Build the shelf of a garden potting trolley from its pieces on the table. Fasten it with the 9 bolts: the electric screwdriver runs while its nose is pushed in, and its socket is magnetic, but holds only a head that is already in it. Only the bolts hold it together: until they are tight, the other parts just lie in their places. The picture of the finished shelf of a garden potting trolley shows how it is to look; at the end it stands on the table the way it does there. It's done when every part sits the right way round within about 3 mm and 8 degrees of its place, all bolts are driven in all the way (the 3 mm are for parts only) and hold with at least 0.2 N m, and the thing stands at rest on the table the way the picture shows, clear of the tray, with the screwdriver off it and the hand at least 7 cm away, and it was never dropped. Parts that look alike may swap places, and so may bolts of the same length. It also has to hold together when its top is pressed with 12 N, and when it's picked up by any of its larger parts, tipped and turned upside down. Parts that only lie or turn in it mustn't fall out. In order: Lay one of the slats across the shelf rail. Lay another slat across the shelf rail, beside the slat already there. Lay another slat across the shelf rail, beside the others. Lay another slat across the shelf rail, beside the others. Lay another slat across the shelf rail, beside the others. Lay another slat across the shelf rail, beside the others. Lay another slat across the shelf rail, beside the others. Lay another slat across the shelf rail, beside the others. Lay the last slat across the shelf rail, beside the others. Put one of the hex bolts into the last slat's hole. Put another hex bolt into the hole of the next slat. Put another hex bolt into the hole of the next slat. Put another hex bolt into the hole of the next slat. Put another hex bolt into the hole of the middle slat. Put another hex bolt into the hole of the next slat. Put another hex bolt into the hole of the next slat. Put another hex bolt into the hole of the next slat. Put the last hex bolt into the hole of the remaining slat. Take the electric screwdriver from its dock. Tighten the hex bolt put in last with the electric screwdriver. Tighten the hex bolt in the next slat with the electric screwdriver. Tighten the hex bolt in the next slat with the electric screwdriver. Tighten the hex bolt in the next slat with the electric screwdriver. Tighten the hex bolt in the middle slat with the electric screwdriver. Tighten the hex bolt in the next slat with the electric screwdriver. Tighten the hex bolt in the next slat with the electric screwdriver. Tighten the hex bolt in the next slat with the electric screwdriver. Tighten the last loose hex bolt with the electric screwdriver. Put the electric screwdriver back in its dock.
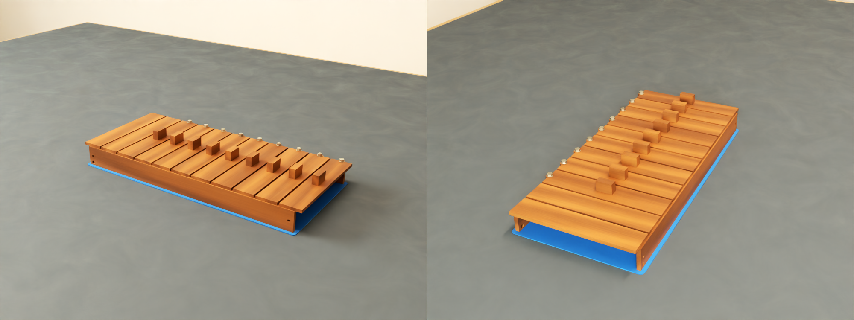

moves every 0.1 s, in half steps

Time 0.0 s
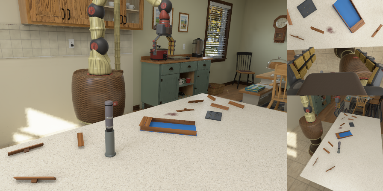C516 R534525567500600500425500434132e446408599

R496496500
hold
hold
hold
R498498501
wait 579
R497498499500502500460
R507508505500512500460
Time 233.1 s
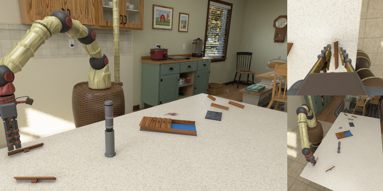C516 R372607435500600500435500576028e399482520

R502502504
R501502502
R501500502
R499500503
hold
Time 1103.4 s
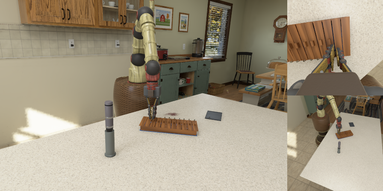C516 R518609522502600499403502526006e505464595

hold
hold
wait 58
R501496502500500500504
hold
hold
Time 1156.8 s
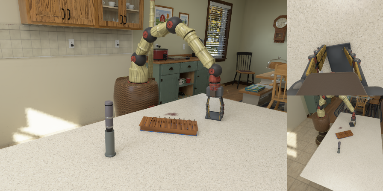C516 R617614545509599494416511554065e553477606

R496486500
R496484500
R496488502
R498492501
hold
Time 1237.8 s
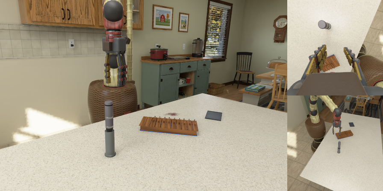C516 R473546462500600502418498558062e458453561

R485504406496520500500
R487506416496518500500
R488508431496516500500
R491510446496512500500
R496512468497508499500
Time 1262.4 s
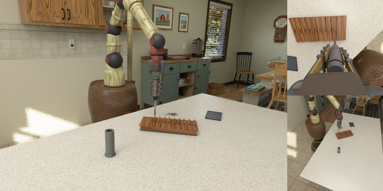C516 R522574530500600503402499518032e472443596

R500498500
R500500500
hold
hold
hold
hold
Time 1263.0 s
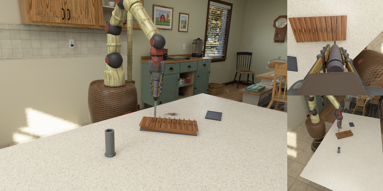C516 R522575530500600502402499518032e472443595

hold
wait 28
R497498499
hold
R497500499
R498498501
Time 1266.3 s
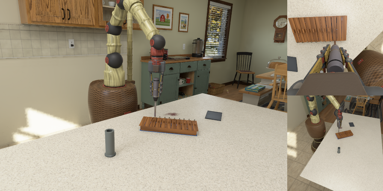C516 R522575529500600502402499518032e473443595

hold
R498496501
hold
R498498501
R497498499
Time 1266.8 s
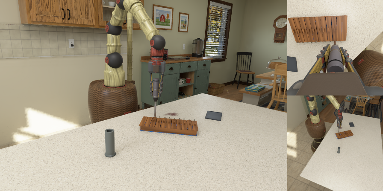C516 R523576529500600502402499518032e473443595

hold
R496496497
R496498497
R496498497
R496498497
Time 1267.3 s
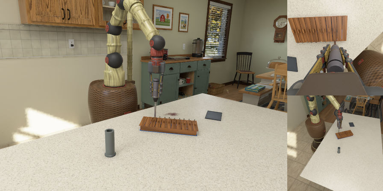C516 R522576529500600503402500518032e473444594

R498498496
R498496496
hold
R497496499
R498496501
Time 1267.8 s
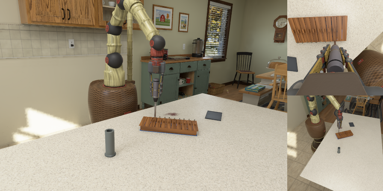C516 R522576529500600504402500518032e473444593

R499496503
R500496504
R498496505
hold
R498496501
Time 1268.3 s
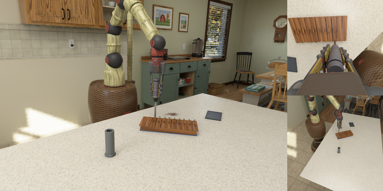C516 R523576529500600502402499518032e473443595

R499496498
hold
R497496499
R496496500
hold
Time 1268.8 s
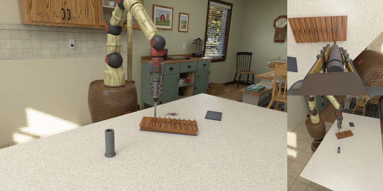C516 R523576529500600503402499518032e473444594

R496496502
hold
R497498499
hold
R498496501
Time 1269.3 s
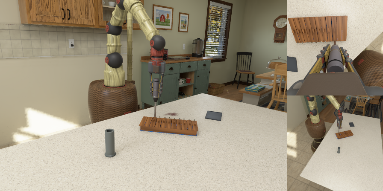C516 R523576529500600503402500518032e473444594

hold
hold
hold
hold
hold
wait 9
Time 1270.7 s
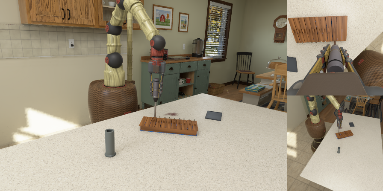C516 R523576529500600502402499518032e473444594

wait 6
R498498501
R498502501
R496504502
hold
R496504502
R496504502
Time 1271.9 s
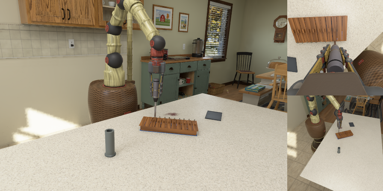C516 R523576529500600502402500518032e473444594

hold
R496504502
hold
hold
R496506502
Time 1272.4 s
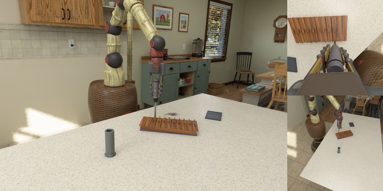C516 R523577529500600502402500518032e473444594

hold
R496504502
hold
hold
hold
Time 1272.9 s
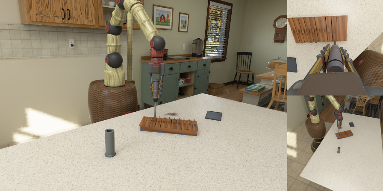C516 R523577529500600502402500518032e473444594

hold
hold
hold
hold
hold
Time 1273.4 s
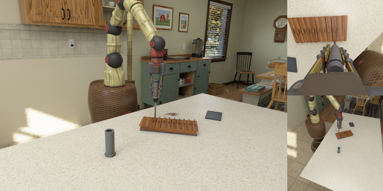C516 R523577529500600502402500518032e473444594

R496504502
hold
hold
R497504504
hold
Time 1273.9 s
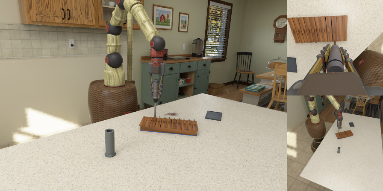C516 R523577529500600502402500518032e473444594

R497506504
hold
R496504502
R496504502
hold
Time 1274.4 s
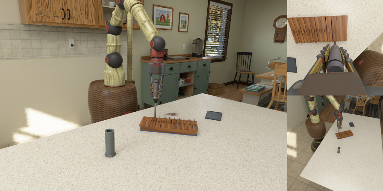C516 R523578529500600502402499517032e474444594

hold
R496506502
hold
hold
hold
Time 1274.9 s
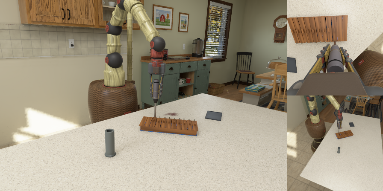C516 R523578529500600502402499517032e474444594

hold
hold
hold
R496506502
hold
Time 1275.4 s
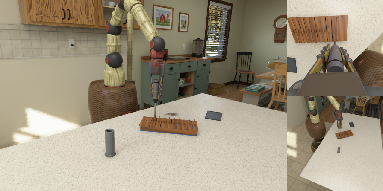C516 R523578529500600502402500518032e474444594

hold
hold
hold
hold
hold
R497506504
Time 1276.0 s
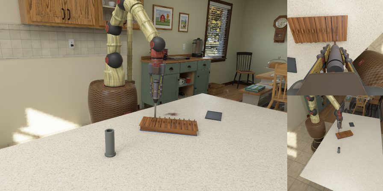C516 R523578529500600502402499517032e474444594

hold
hold
hold
hold
hold
hold
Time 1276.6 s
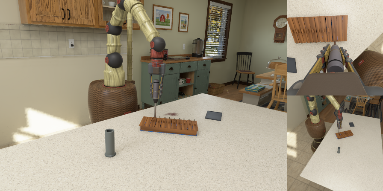C516 R523578529500600502402499518032e474444594

hold
hold
hold
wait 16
R496504502
R498498501
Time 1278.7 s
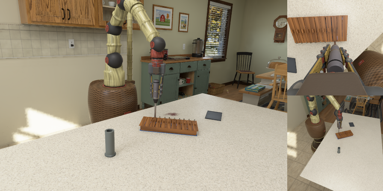C516 R523578529500600502402499518032e474444594

R504492498502500504500
R518494495503500514500
R535500493505500527500
R545502491506500536500
R548506492504500537500
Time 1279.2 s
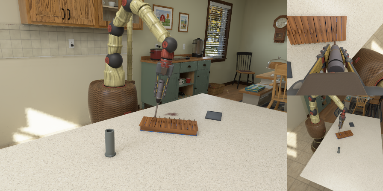C516 R529578528481598506403480517032e485449587

R546510493505500534500
R542512493504500532500
R528508496502500520500
R511502499
hold
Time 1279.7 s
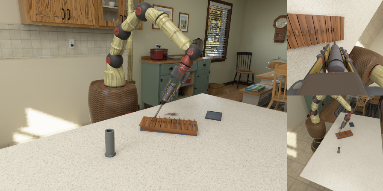C516 R538580526456589510412455516032e502461579

hold
hold
hold
hold
hold
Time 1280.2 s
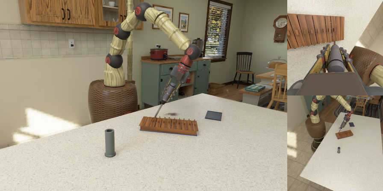C516 R538580526457590510412456516032e502461579

hold
hold
hold
hold
hold
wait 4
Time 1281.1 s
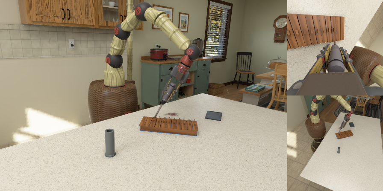C516 R538580526457590510412456516032e502461579

hold
hold
R497496499
R494494501500500496500
R494488501
R494484501500500496500
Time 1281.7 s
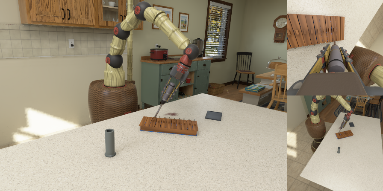C516 R538579526459591510411458516032e501460579

R492476502497500486500
R484476504496498475500
R475474504494498467500
R473478505494500464500
R475482504493502463500
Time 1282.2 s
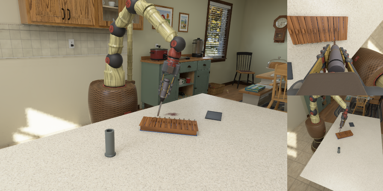C516 R533575528482598505403481517032e488450587

R475486504494500464500
R479490502495500473500
R483496502497500481500
hold
R496498502500500496500
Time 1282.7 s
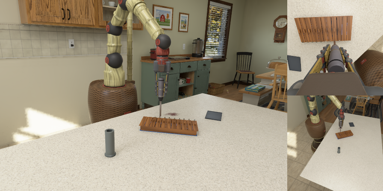C516 R530575528500600502402500517032e476445593

hold
hold
hold
hold
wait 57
R496496502501500502500
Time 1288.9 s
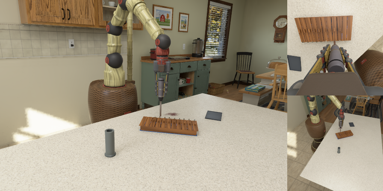C516 R530575528500600502402500517032e476444593

R496496502500500504500
hold
hold
hold
hold
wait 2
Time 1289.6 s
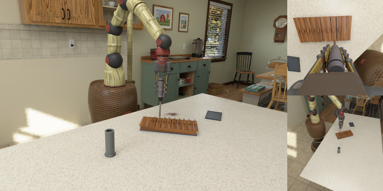C516 R530575528498600502402498517032e477445593

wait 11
R498496501
R498498501
hold
R496498502
hold
